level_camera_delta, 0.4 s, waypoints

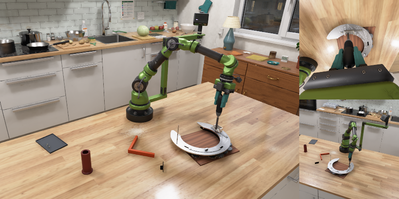R 380 544 1146, -12 99 -10, 60 -1 -80, 30. Camera 747, 1 42 91, 100 -3 0

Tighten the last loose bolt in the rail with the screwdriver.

R500504500501500500470
